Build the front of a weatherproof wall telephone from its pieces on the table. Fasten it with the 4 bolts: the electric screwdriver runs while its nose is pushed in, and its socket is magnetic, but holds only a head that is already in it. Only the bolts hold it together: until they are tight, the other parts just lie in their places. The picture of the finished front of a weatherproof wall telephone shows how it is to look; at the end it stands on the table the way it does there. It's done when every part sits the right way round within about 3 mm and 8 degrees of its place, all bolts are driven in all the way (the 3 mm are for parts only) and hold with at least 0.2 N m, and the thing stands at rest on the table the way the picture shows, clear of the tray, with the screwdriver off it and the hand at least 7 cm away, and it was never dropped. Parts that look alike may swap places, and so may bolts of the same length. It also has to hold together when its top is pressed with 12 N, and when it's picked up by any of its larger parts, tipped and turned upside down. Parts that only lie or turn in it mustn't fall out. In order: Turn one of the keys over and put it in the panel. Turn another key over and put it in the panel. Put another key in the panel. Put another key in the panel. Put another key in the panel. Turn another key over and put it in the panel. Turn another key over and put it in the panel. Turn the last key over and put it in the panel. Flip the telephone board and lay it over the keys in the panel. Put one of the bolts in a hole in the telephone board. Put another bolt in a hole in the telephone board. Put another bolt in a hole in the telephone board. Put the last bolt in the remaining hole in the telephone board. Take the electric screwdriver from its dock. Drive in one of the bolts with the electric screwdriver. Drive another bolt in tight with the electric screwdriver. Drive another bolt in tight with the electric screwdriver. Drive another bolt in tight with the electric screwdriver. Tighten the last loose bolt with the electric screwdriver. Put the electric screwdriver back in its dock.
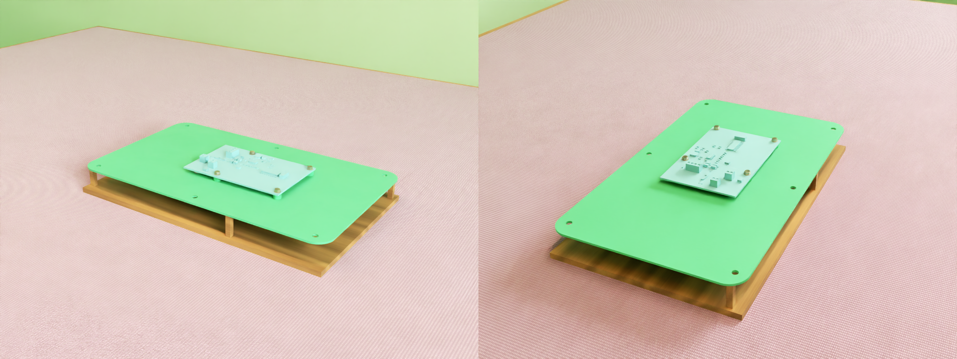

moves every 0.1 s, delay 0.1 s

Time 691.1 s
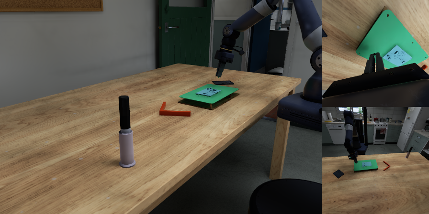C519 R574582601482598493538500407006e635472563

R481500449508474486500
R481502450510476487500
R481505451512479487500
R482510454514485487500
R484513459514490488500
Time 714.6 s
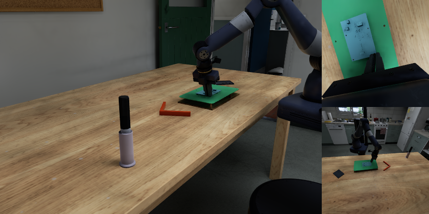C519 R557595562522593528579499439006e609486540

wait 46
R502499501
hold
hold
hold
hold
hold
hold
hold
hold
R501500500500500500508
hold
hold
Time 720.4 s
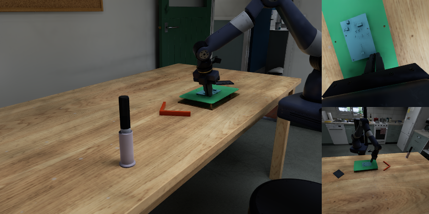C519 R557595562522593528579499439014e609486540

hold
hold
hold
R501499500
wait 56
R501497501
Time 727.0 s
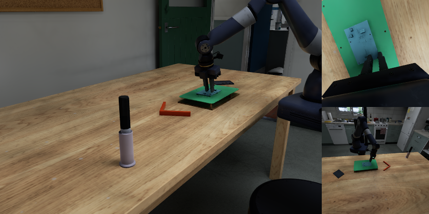C519 R560589569518597518572500430027e615481546

R515486543492521508500
R517492549495524507500
R518500551497525505500
R518503551499526503500
R519504552500526502500
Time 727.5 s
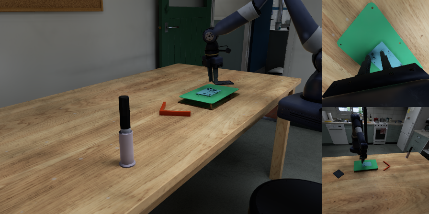C519 R568586593511599504539499408030e623477558

R520504552500526502500
R520504551500526502500
R520504552500526502500
R518503551501526502500
R517503551501526502500
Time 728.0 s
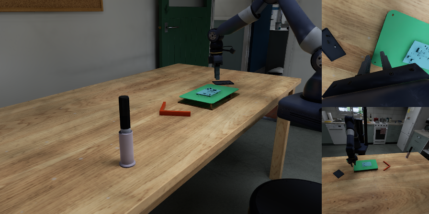C519 R579588621508600498489499401030e627482574

R518504549501525502500
R519505546501522502500
R519509542501517500500
R517514538500512499500
R514517531499507498500
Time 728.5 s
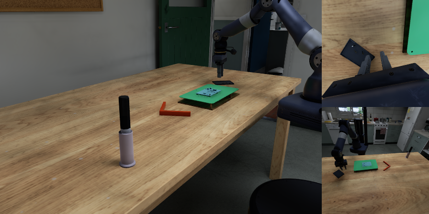C519 R590593648505600496449499414030e631492592

R510517523499503498500
R506513516500500498500
R504508509
R502503504
hold
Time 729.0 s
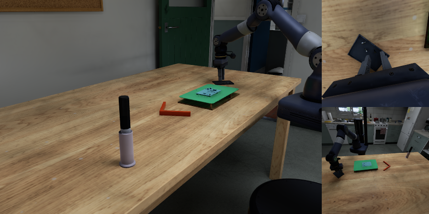C519 R593600656508600495447500415030e631500598

hold
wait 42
R501500499500500500482
R501502500
R500505500
R500506500
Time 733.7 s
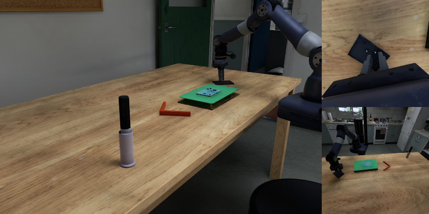C519 R593600656508600495447500415012e630501598

R501505500
R501502500
hold
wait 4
R501500499
hold
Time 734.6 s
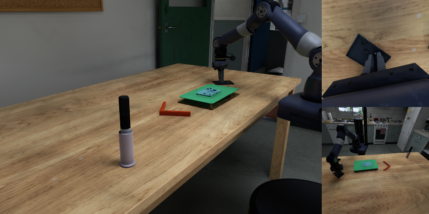C519 R593603656508600495447500415012e630501599

R500501500
R500502500
R501502499
R501502499
R500502500
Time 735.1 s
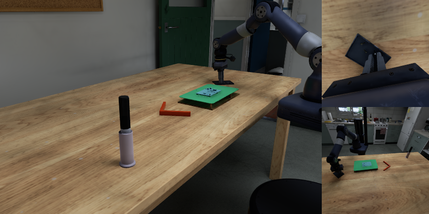C519 R593604656508600495447500415012e630502599

R500502500
R501502500
R501499500
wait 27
R501499499500500500503
hold
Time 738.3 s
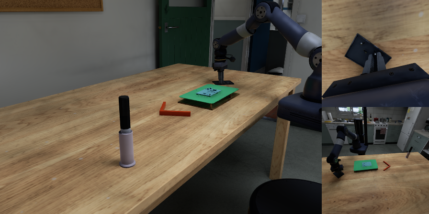C519 R593604656508600495447500415012e630502599

R500499499500500500494
hold
R500500499
R500499499500500500497
hold
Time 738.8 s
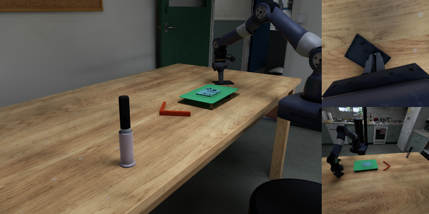C519 R593604656508600495447500415007e630502599

hold
hold
R501500500500500500497
hold
hold
R501499499
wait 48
R501498500
R500496499
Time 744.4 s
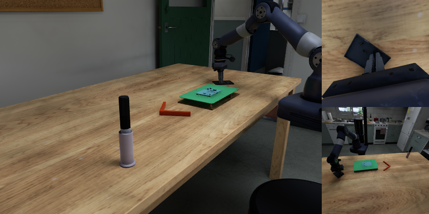C519 R593604656508600495447500415006e630502599

R499492497500497501500
R499486494500492501500
R498479490501482501500
R495474484501471502500
R494471479500461503500
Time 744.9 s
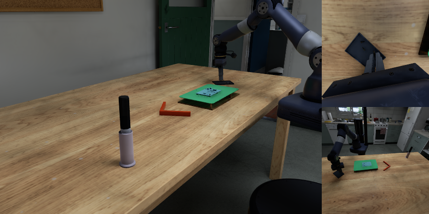C519 R591595652507600498472500404006e631495594

R496470475500455503500
R496473474499454504500
R497480477498458505500
R499488480497462505500
R500494482496466506500
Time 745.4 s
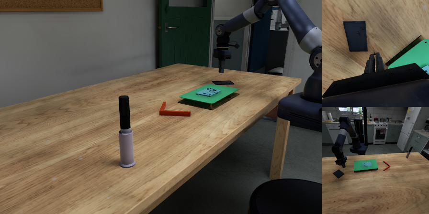C519 R588583639500600499550499413006e635482583

R499498484495468506500
R500499486495468505500
R500499486495469504500
R500498486494469503500
R501499487493468503500
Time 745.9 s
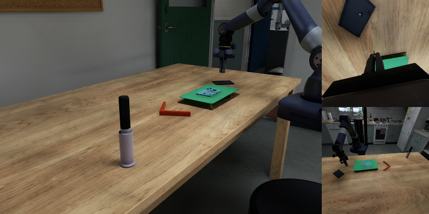C519 R588583631495599487590499457006e636481582

R501499487493468502500
R501499487493469501500
R501498488493469500500
R502498489493469499500
R502498490493469499500
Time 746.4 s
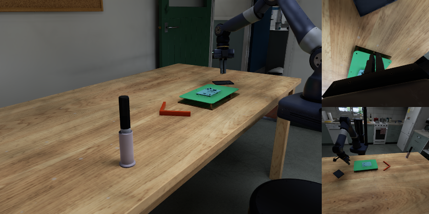C519 R587582625505596473599499516006e633484584

R502499490493469498500
R502498490493469497500
R501498490494469496500
R500499491495468496500
R500499492495469495500
